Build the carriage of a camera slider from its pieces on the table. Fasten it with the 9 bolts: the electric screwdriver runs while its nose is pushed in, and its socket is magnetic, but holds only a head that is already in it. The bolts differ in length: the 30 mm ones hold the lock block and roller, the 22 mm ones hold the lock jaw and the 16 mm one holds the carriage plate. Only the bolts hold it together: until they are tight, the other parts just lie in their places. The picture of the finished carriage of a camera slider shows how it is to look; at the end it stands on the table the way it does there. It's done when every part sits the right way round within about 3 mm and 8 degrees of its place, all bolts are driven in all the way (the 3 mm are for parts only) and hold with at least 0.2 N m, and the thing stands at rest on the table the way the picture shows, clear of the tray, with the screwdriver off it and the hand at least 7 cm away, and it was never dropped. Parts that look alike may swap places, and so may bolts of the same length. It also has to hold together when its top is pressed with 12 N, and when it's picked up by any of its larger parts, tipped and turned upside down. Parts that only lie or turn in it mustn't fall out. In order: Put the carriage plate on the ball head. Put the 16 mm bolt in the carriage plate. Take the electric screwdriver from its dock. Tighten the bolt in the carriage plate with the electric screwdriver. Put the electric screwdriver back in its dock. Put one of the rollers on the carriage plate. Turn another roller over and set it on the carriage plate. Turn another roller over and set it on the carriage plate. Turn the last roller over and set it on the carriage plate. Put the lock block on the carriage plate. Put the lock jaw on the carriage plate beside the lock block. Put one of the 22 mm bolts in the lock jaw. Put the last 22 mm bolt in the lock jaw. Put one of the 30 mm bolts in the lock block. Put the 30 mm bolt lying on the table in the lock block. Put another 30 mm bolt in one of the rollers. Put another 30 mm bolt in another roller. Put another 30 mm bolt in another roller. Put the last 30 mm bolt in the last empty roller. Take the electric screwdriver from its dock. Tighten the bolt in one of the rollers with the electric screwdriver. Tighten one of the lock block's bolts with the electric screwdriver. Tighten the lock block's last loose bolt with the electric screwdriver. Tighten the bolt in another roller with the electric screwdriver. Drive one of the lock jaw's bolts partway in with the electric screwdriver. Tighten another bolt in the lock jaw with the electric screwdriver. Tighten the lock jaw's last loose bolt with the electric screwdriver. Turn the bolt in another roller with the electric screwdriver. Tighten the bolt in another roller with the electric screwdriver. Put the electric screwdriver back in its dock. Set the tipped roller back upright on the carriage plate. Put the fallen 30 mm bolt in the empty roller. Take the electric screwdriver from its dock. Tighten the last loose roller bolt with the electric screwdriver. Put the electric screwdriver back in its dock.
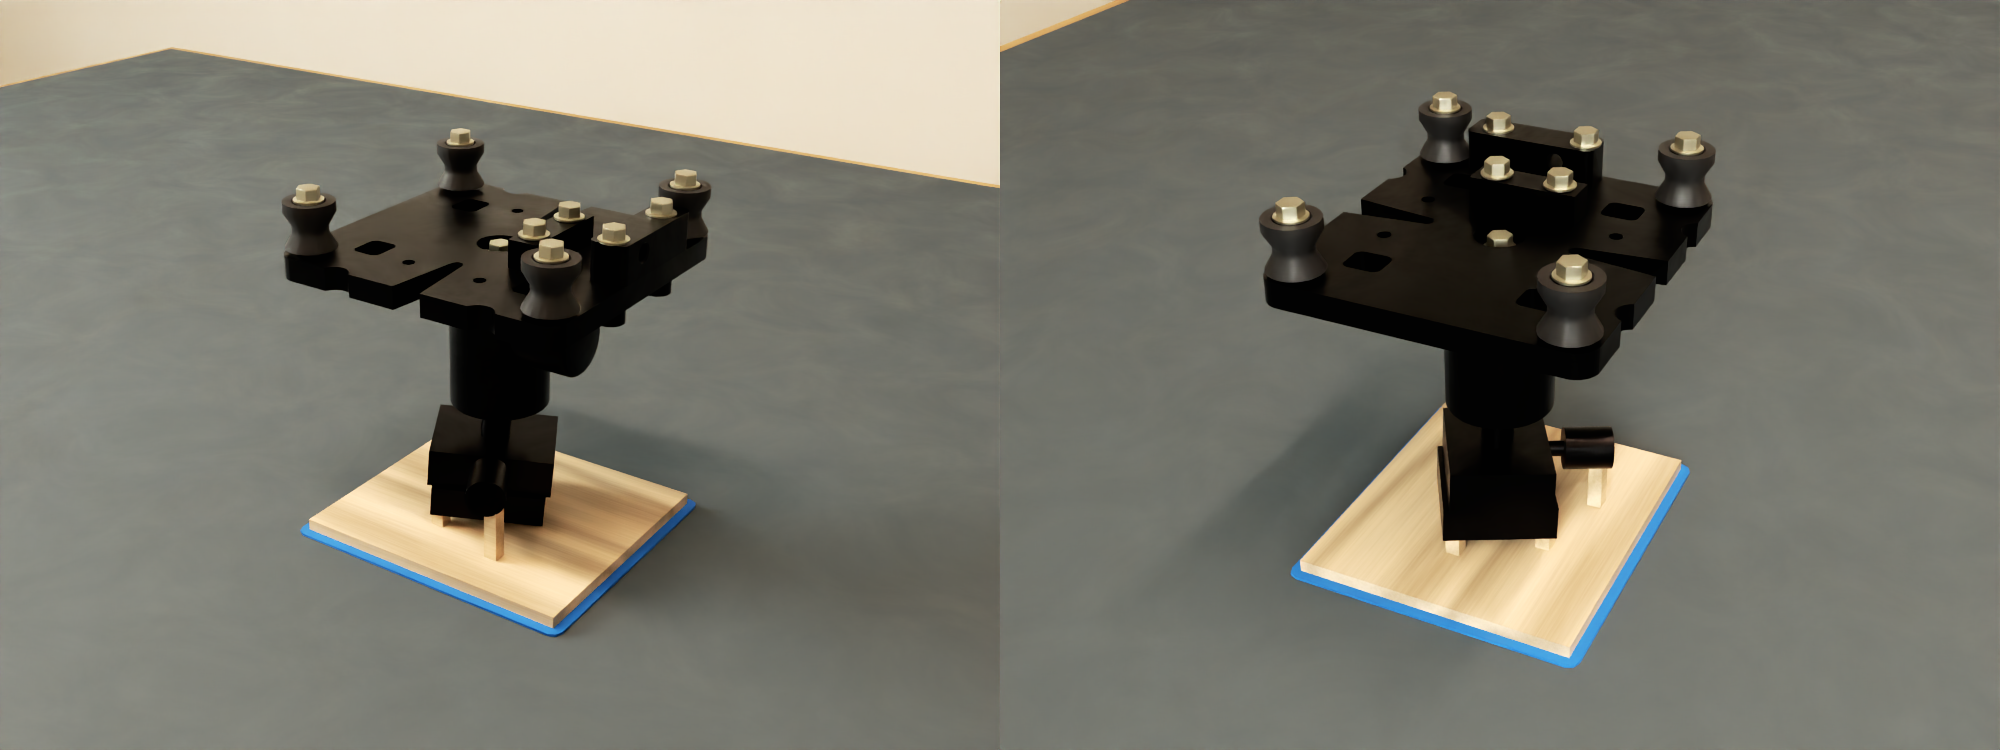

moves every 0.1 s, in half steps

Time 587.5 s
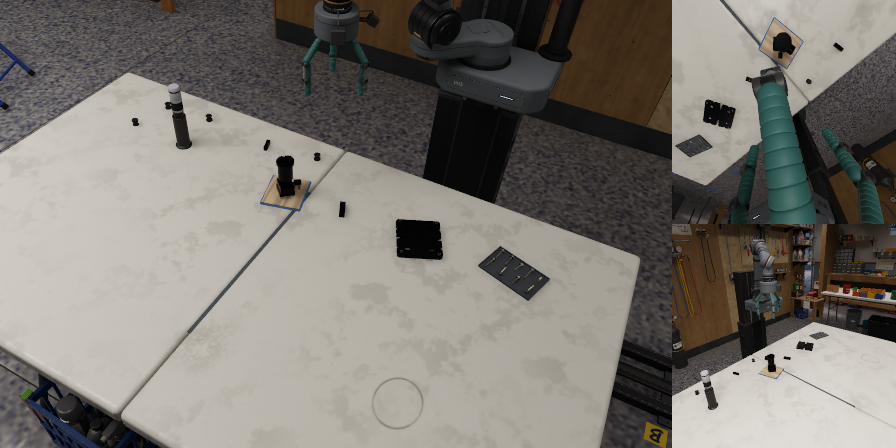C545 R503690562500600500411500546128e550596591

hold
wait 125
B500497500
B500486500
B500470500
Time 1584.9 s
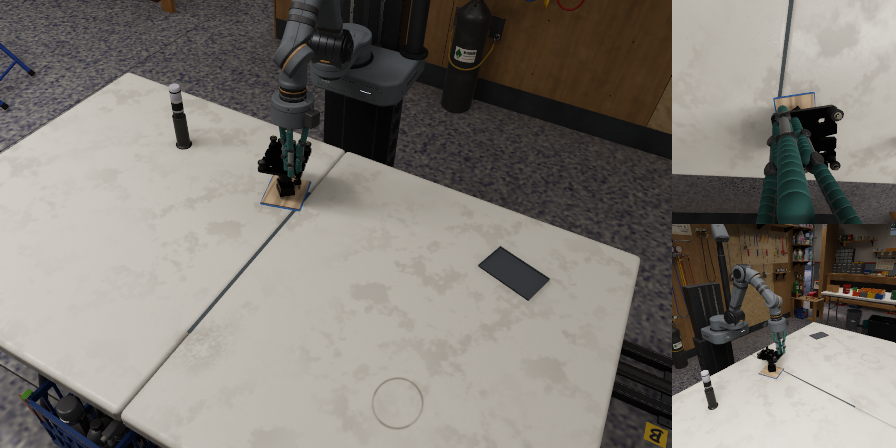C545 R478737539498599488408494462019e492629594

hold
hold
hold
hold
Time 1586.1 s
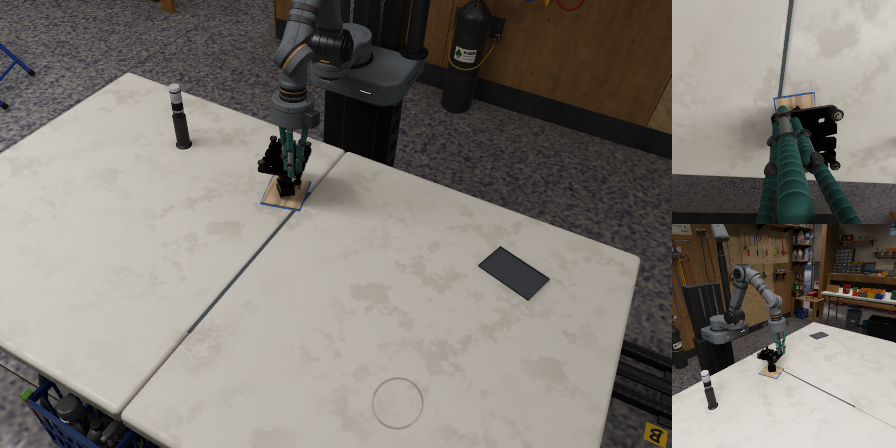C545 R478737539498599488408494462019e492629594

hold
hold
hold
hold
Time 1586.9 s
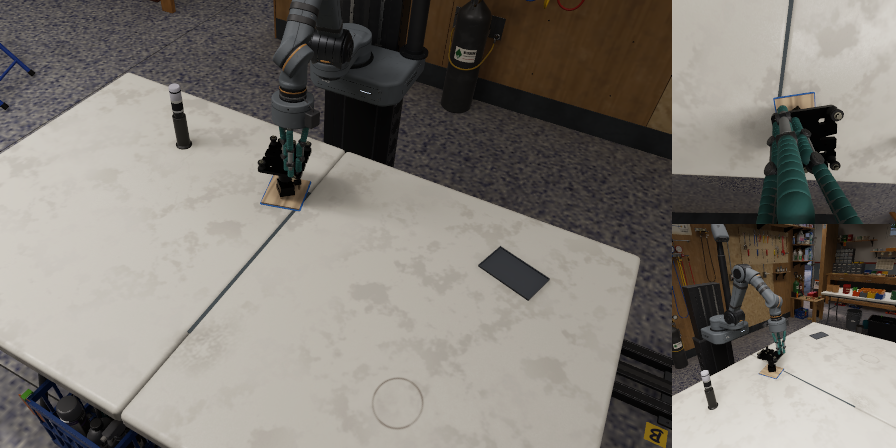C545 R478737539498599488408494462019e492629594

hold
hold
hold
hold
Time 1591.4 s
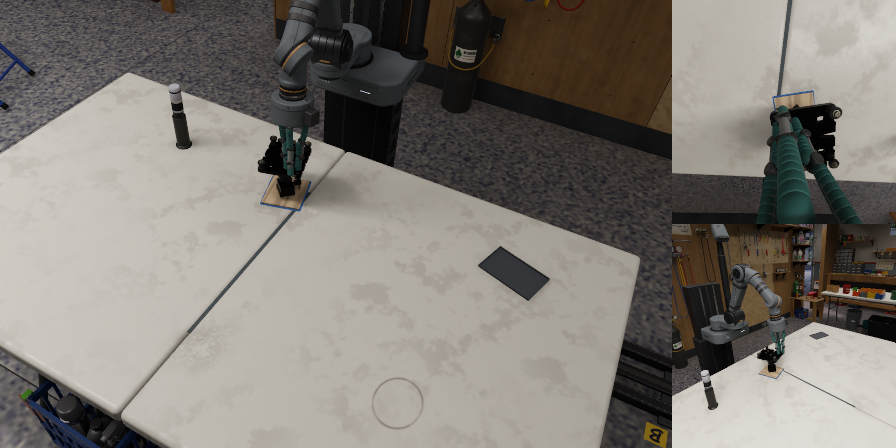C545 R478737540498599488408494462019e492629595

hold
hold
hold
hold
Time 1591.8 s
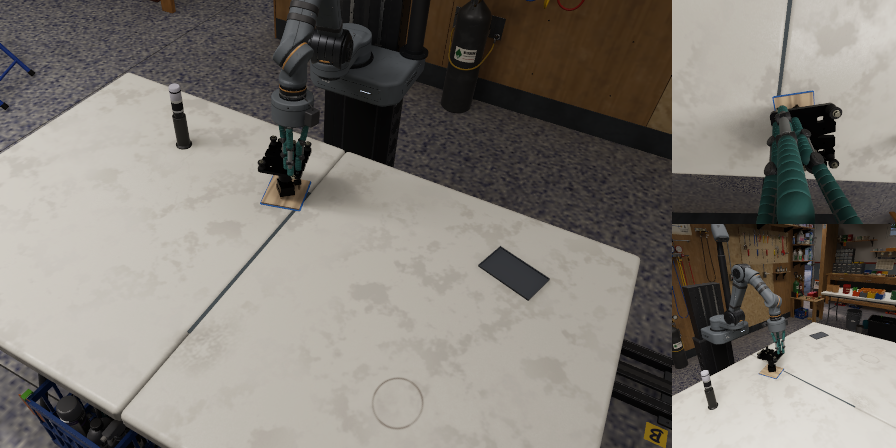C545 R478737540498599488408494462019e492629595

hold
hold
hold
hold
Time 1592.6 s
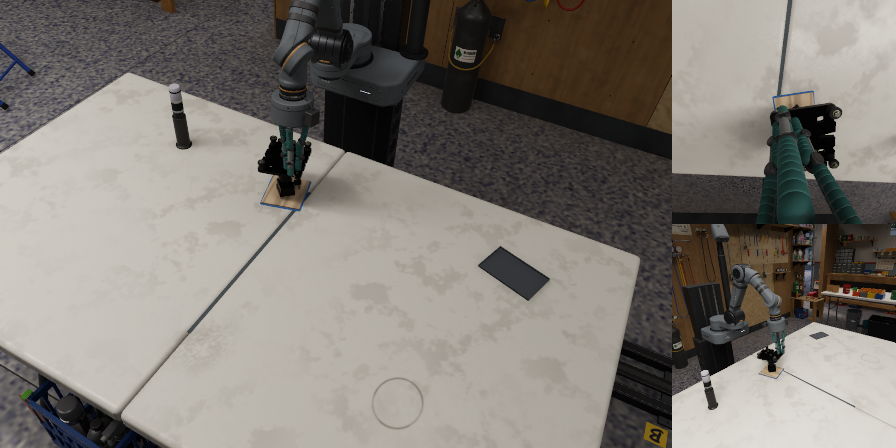C545 R478737540498599488408494462019e492629595

hold
hold
hold
hold
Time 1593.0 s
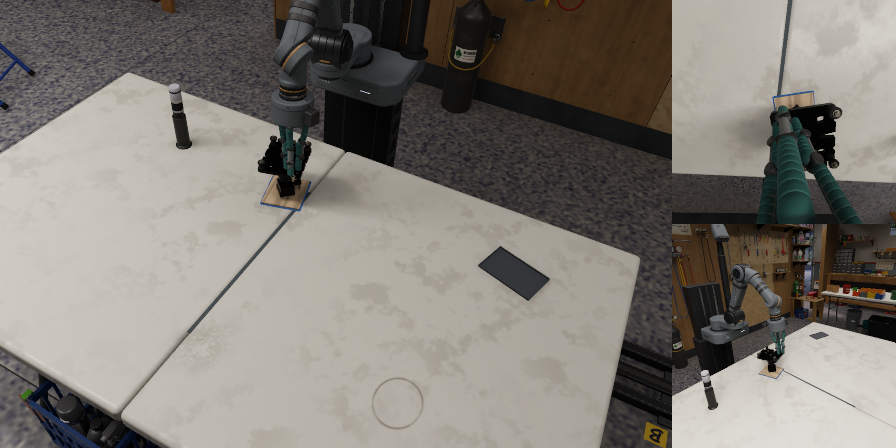C545 R478737540498599488408494462019e492629595

hold
hold
hold
hold
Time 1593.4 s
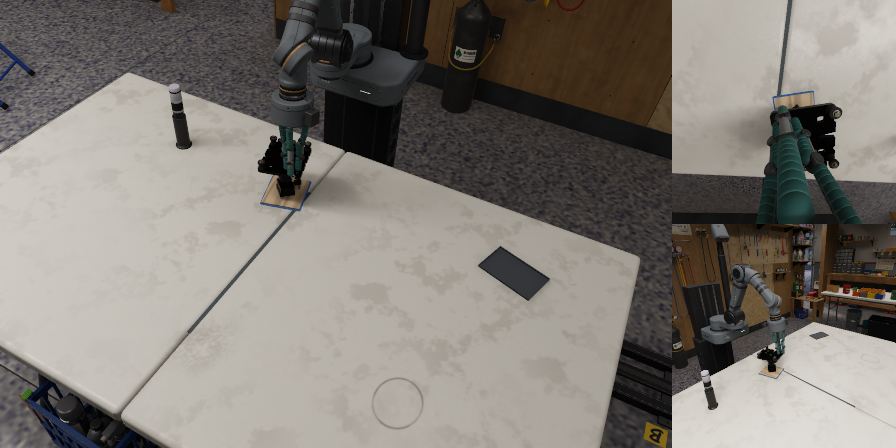C545 R478737540498599488408494462019e492629595

hold
hold
hold
hold
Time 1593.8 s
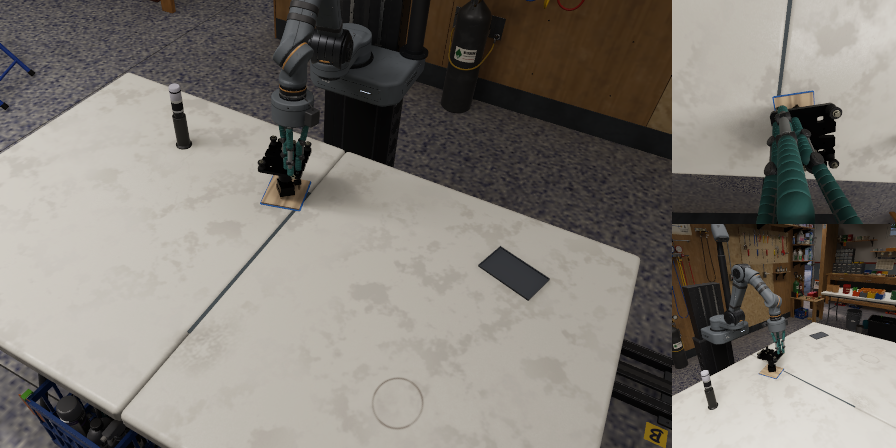C545 R478737540498599488408494462019e492629595

hold
hold
hold
hold
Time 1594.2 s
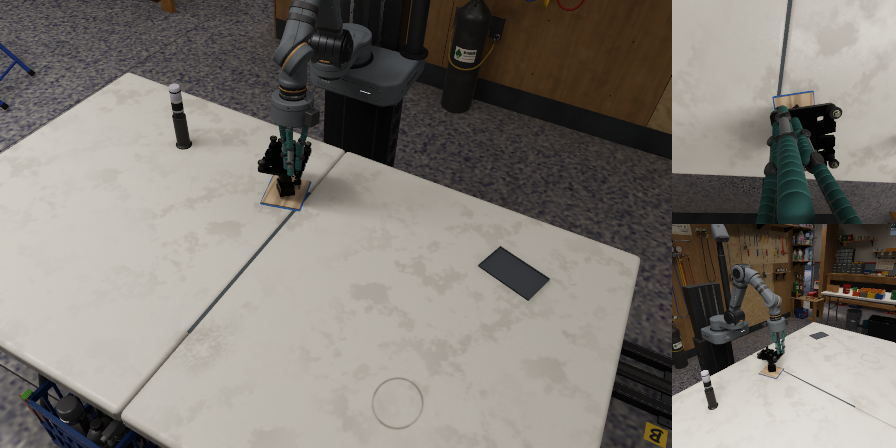C545 R478737540498599488408494462019e492629595

hold
hold
hold
hold
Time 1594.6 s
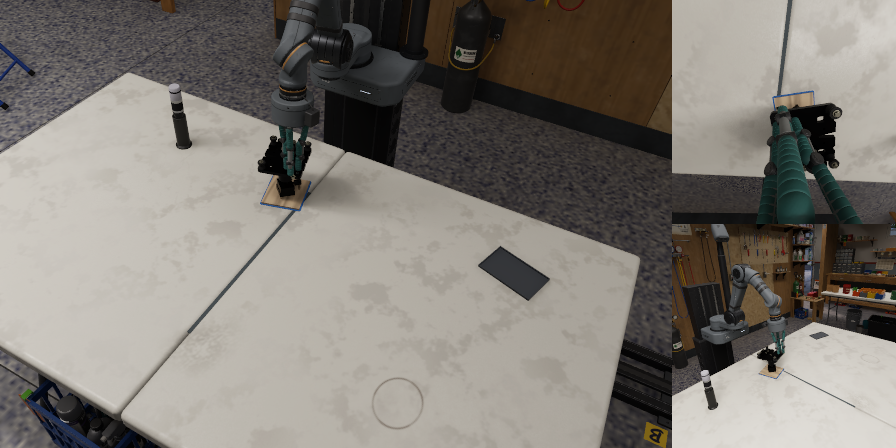C545 R478737540498599488408494462019e492629595

hold
hold
hold
hold
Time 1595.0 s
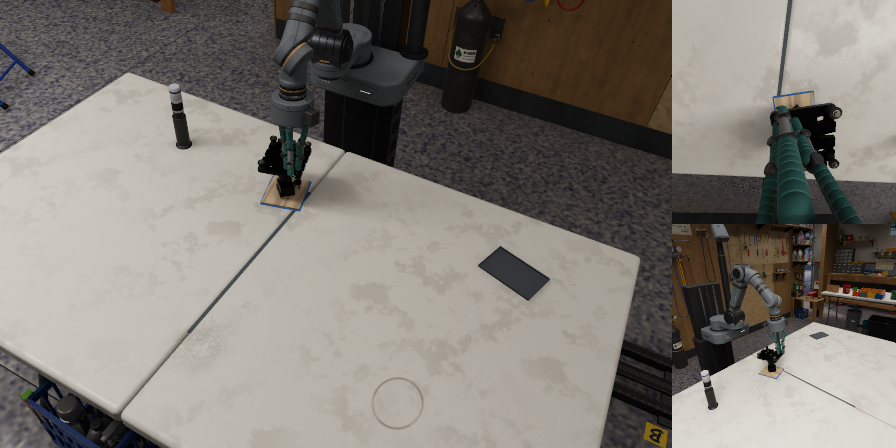C545 R478737540498599488408494462019e492629595

hold
hold
hold
hold
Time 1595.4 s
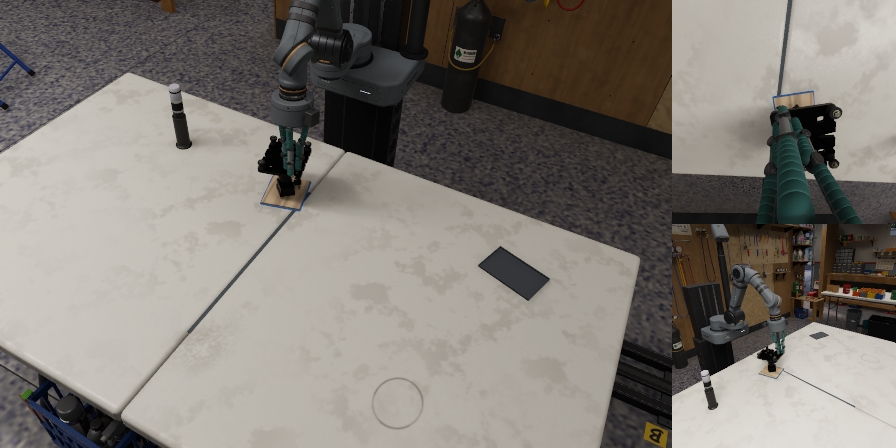C545 R478737540498599488408494462019e492629595

hold
hold
hold
hold
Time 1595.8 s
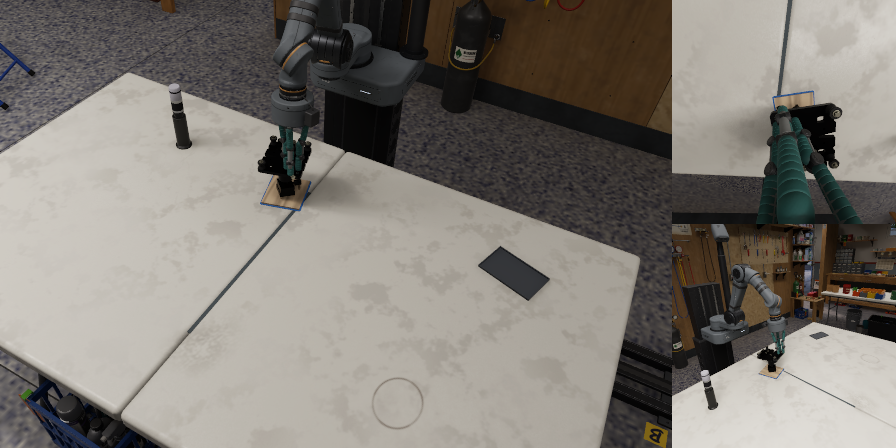C545 R478737540498599488408494462019e492629595

hold
hold
hold
hold
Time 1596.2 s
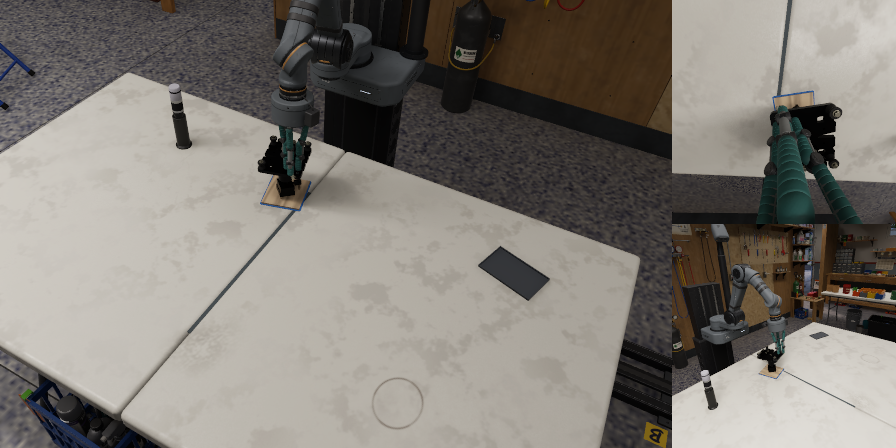C545 R478737540498599488408494462019e492629595

hold
hold
hold
hold
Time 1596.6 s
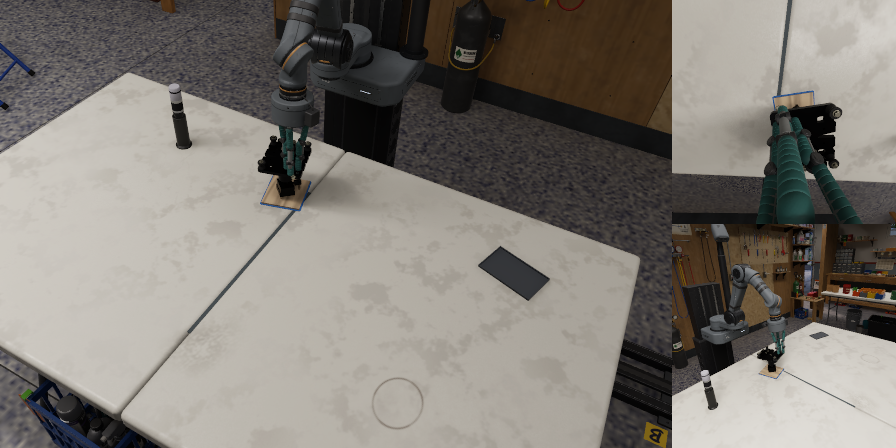C545 R478737540498599488408494462019e492629595

hold
hold
hold
hold
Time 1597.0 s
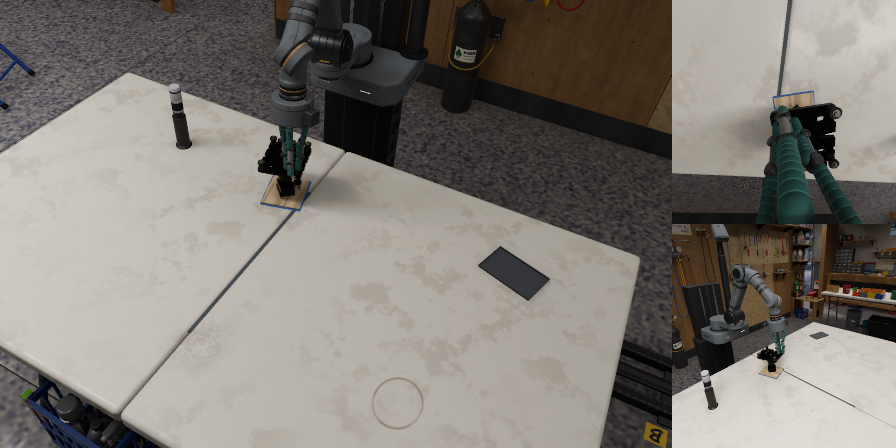C545 R478737540498599488408494462019e492629595

hold
hold
hold
R497502501
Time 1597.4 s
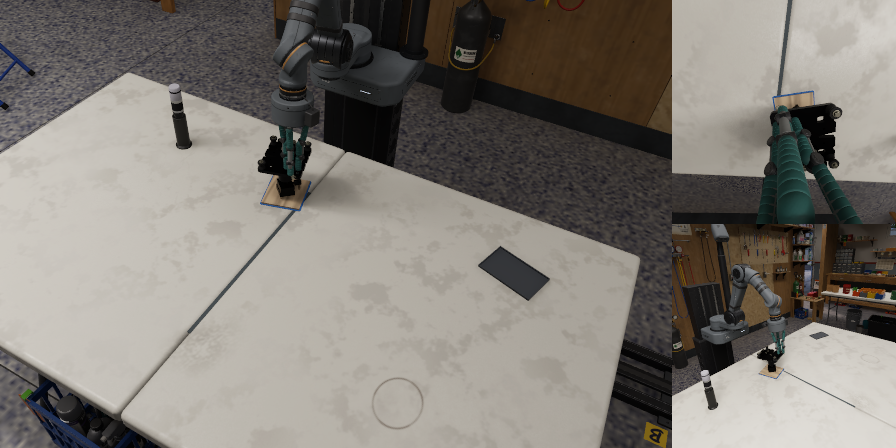C545 R478737540498599488408494462019e492629595

hold
R494500501
hold
R494500501
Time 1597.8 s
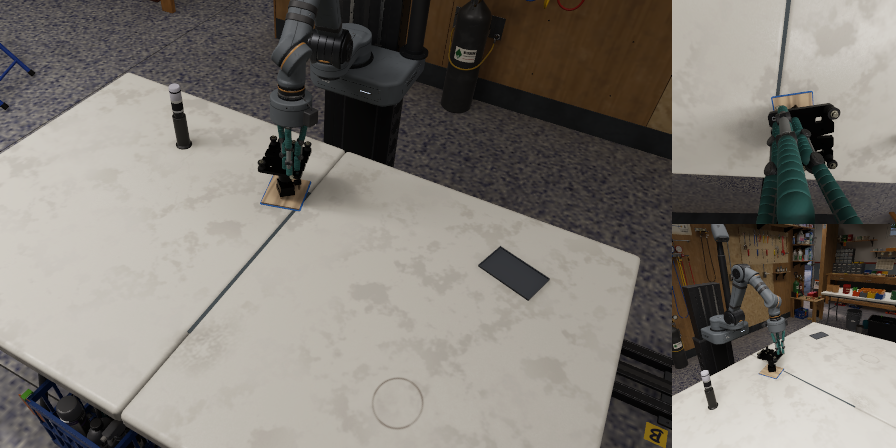C545 R477737540498599488408494462019e492629595

R494500501
R494500501
hold
R497500501
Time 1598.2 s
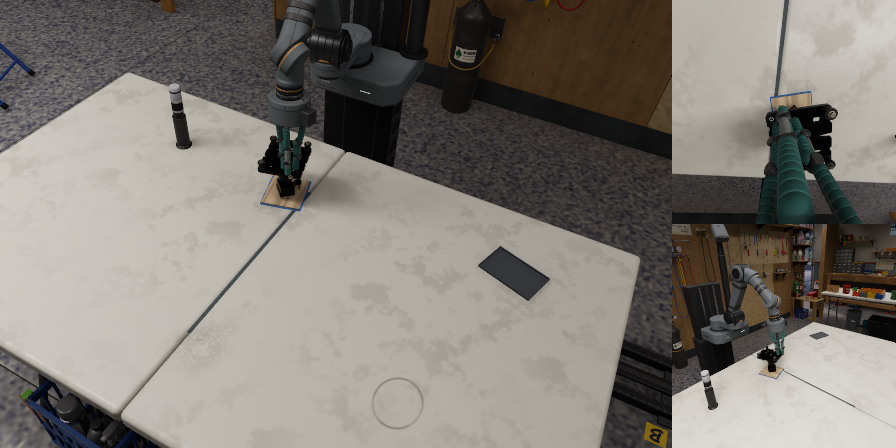C545 R476737541498599488408494462019e491629595

R496500500
R496500500
R497500501
hold
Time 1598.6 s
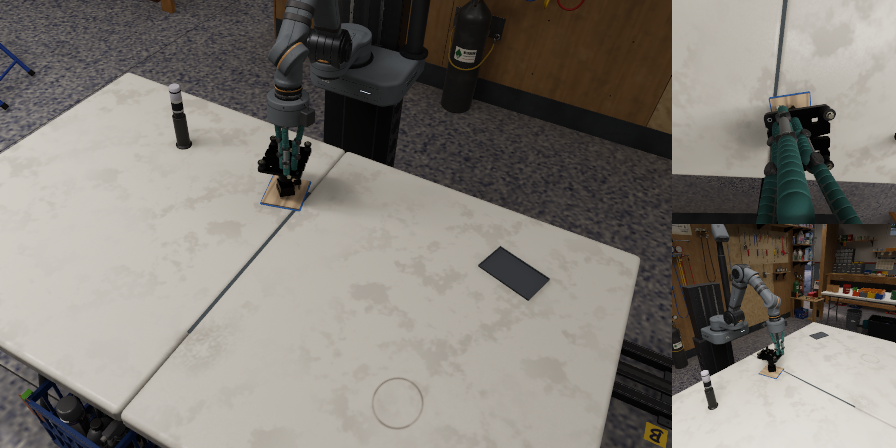C545 R475737541498599488408494462019e491629595

hold
hold
hold
hold
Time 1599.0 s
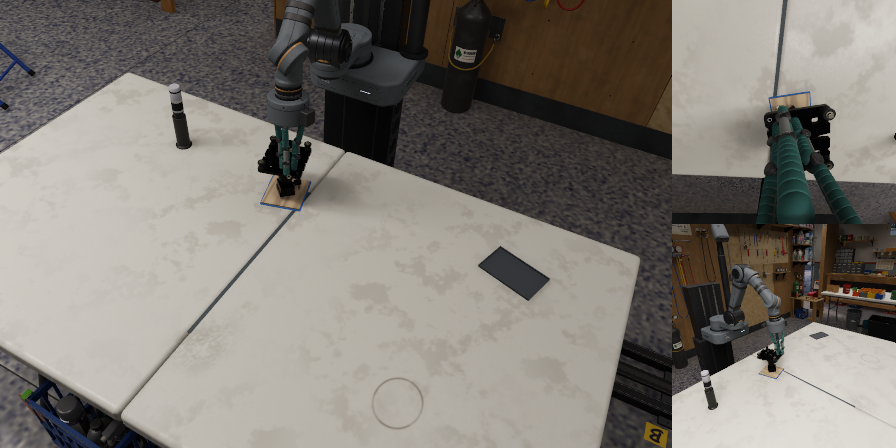C545 R475737541498599488408494462019e491629595

hold
hold
hold
hold
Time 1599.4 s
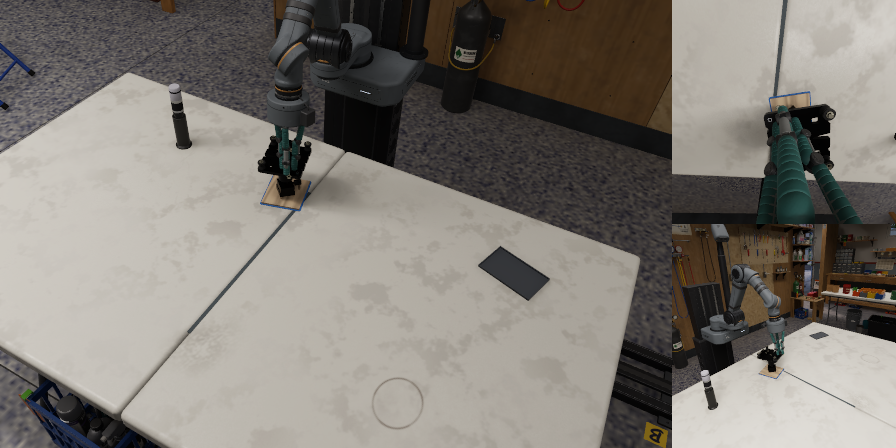C545 R475737541498599488408494462019e491629595

hold
hold
hold
hold
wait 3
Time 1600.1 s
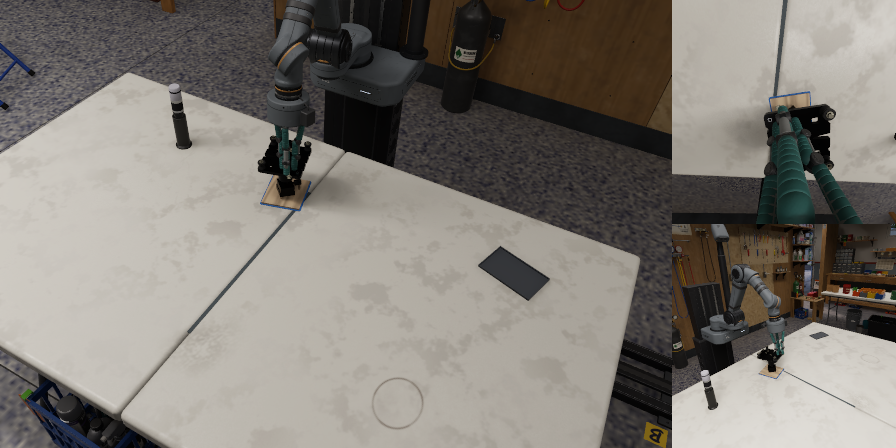C545 R475737541498599488408494462019e491629595

hold
hold
hold
hold
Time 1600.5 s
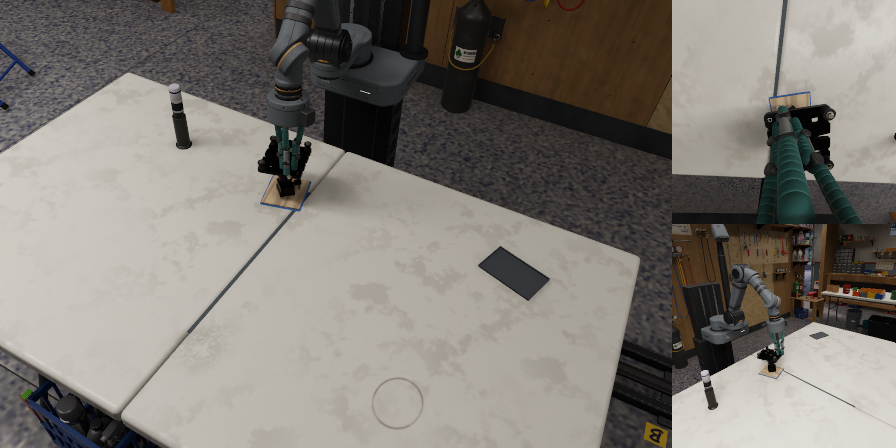C545 R475737541498599488408494462019e491629595

hold
hold
hold
hold
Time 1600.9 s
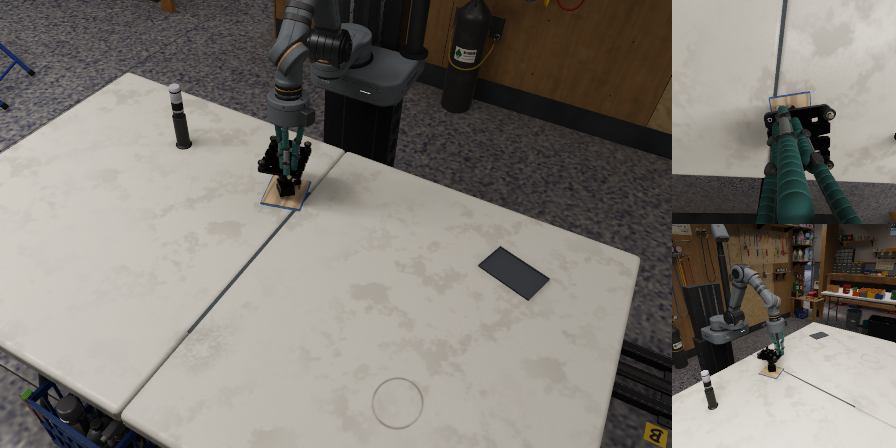C545 R475737541498599488408494462019e491629595

hold
hold
hold
hold
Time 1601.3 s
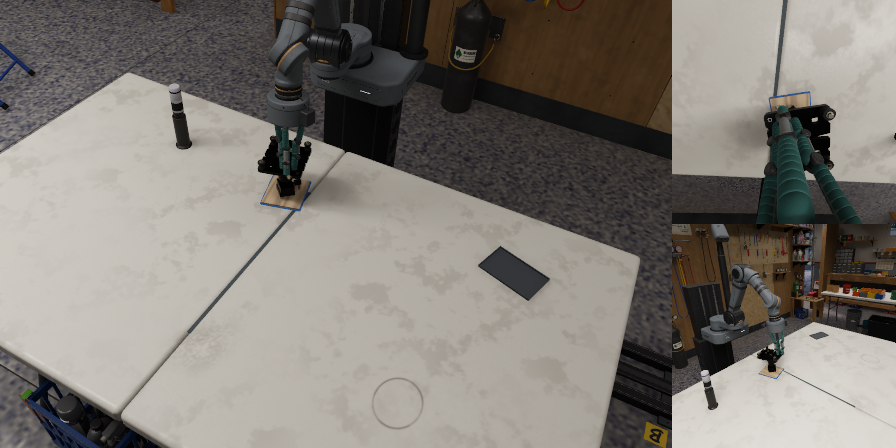C545 R475737541498599488408494462019e491629595

hold
hold
hold
hold
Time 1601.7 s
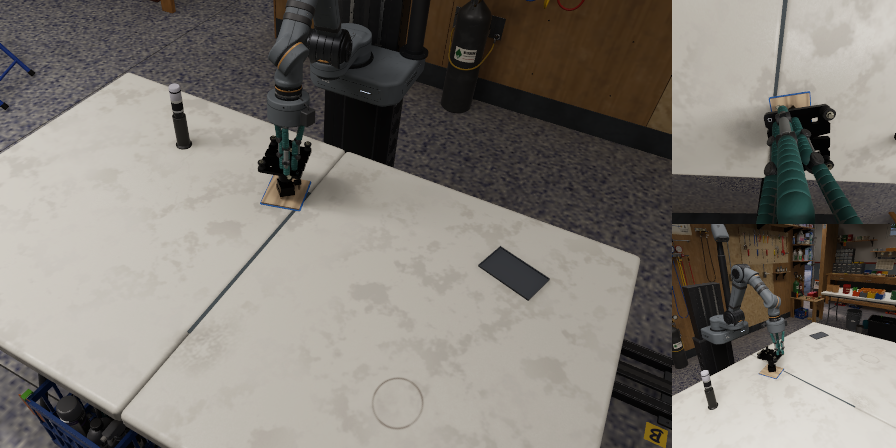C545 R475737541498599488408494462019e491629595

hold
hold
hold
hold
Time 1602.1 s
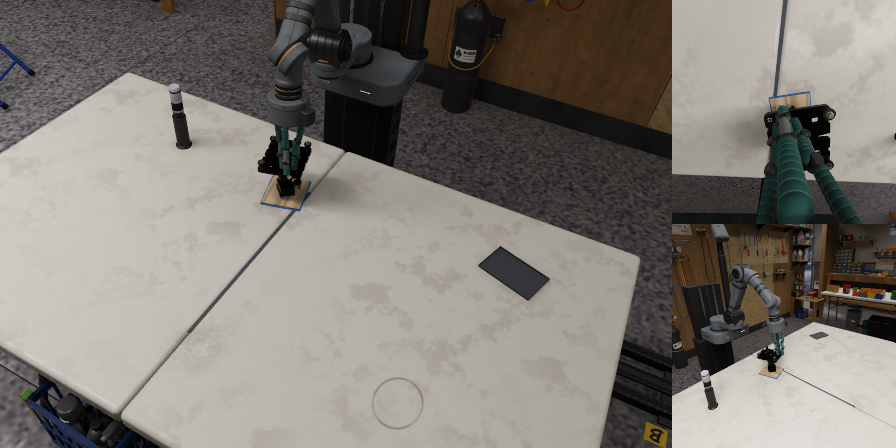C545 R475737541498599488408494462019e491629595

hold
hold
hold
hold
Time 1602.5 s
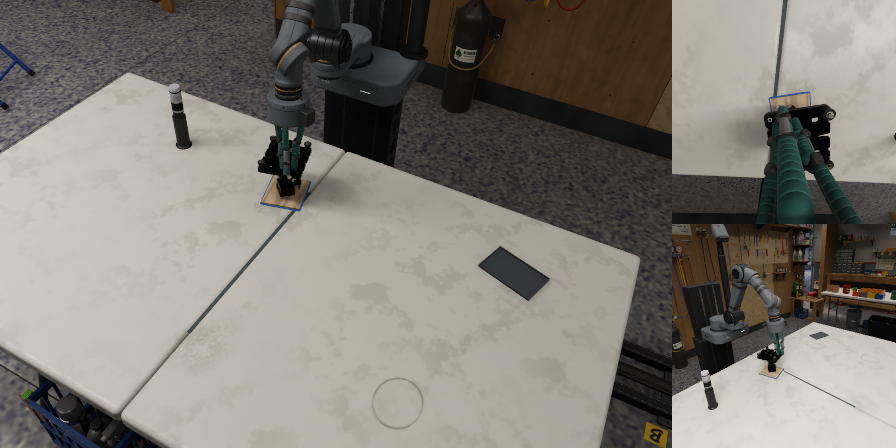C545 R475737541498599488408494462019e491629595

hold
hold
hold
hold
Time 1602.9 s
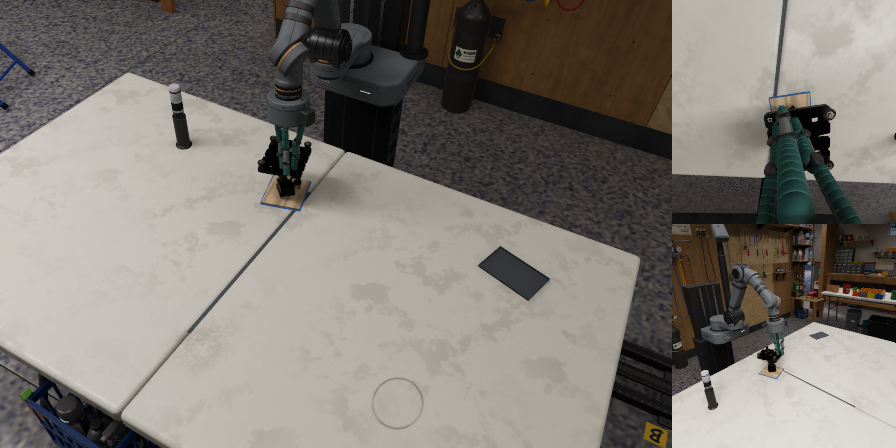C545 R475737541498599488408494462019e491629595

hold
hold
hold
hold
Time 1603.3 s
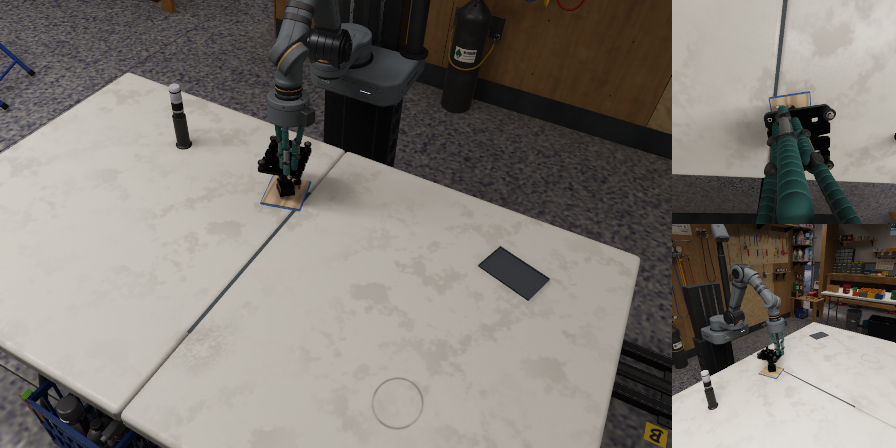C545 R475737541498599488408494462019e491629595

hold
hold
hold
hold
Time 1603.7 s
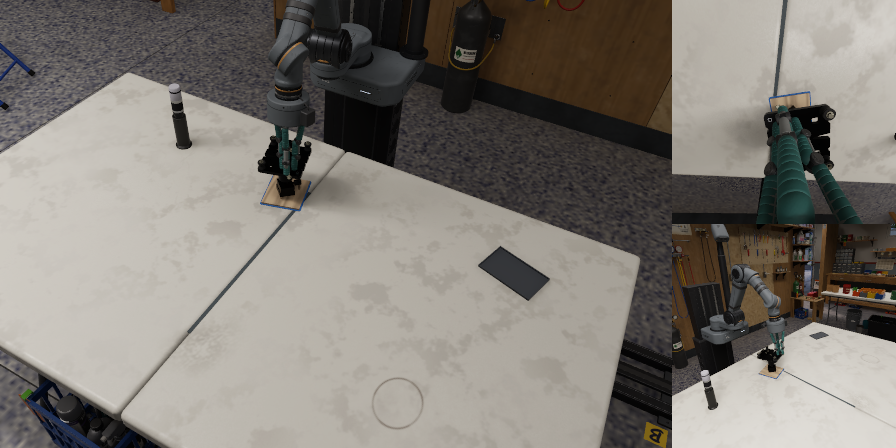C545 R475737541498599488408494462019e491629595

hold
hold
hold
hold
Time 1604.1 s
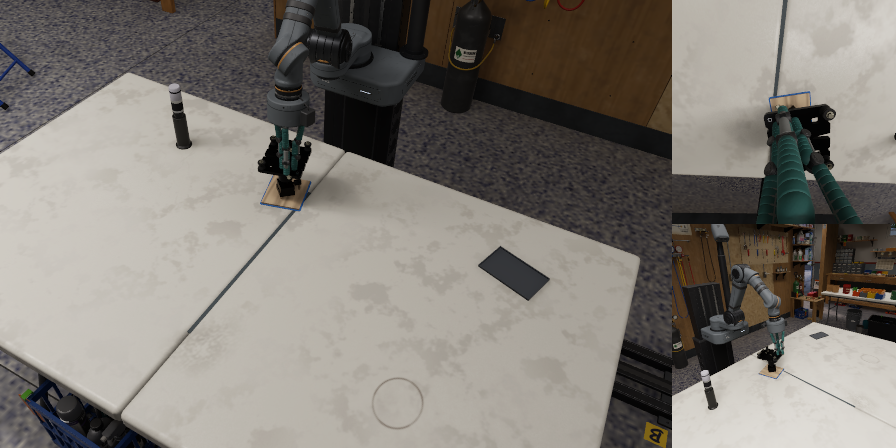C545 R475737541498599488408494462019e491629595

hold
hold
hold
hold
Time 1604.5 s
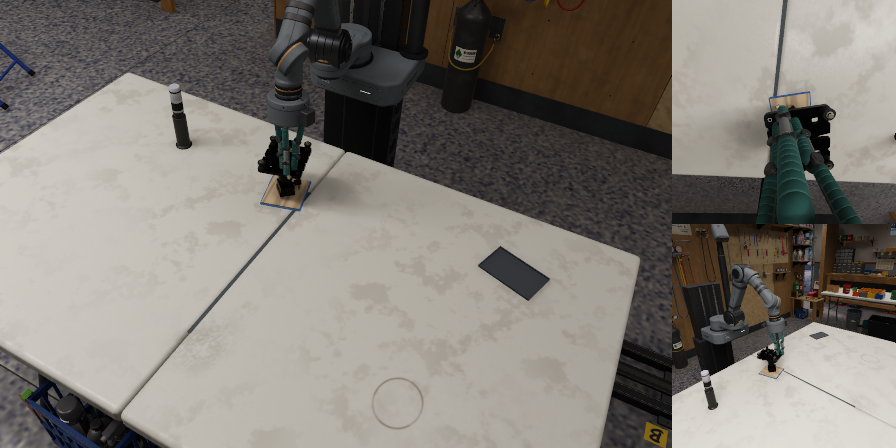C545 R475737541498599488408494462019e491629595

hold
hold
hold
hold
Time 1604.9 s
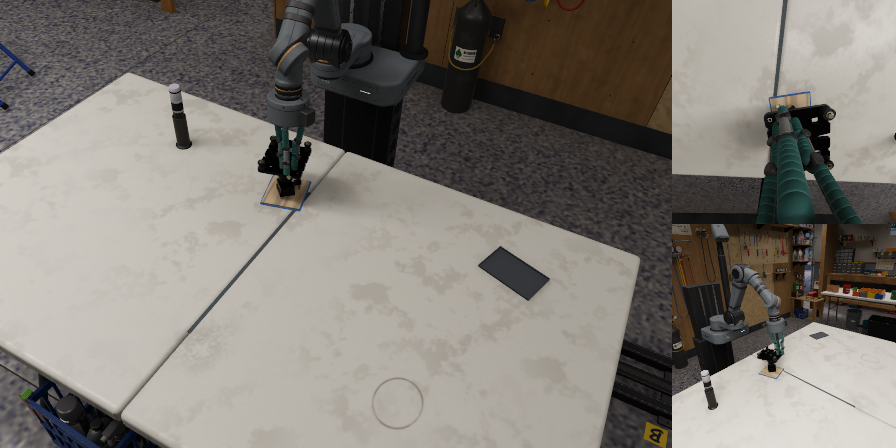C545 R475737541498599488408494462019e491629595

hold
hold
hold
hold
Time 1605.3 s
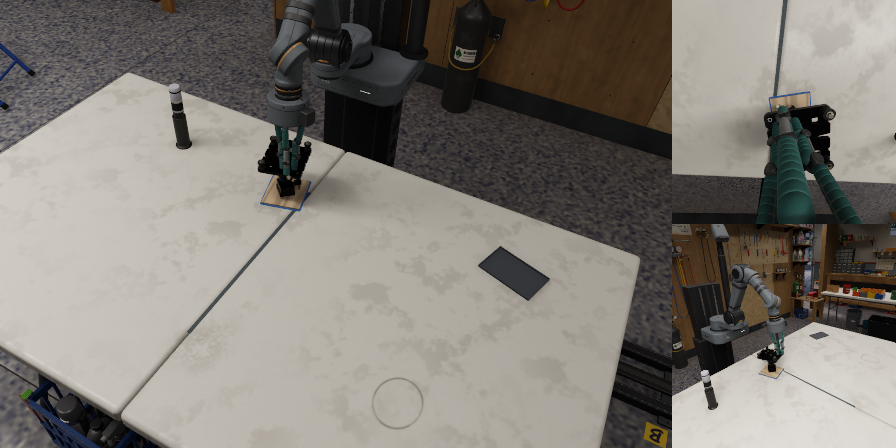C545 R475737541498599488408494462019e491629595

hold
R499498502
hold
R498500503
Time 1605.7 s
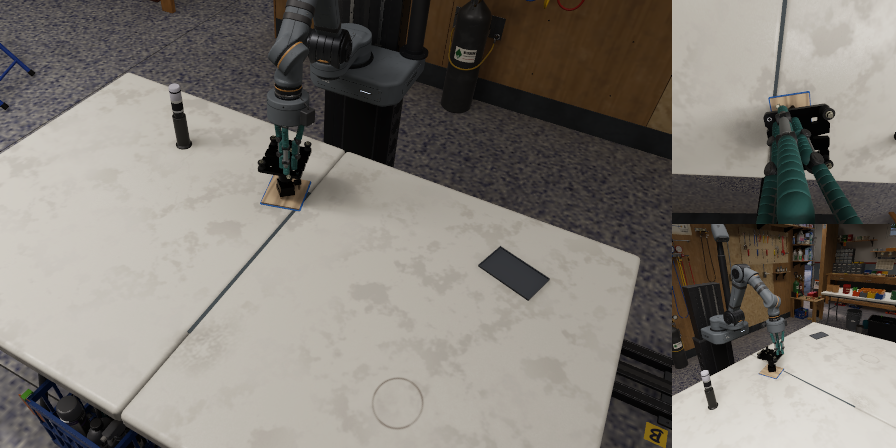C545 R475737541498599488408494462019e491629595

hold
R500500504
hold
R500498504
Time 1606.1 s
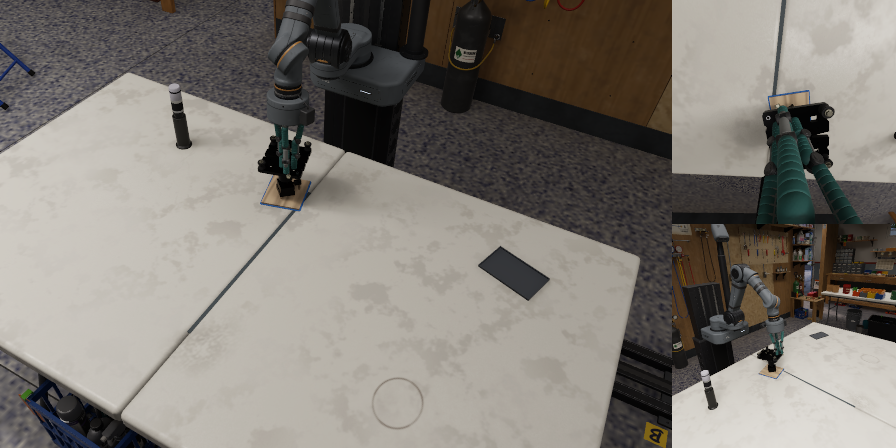C545 R475737542498599488408494462019e491629596

hold
R500498504
R500498504
R500498504
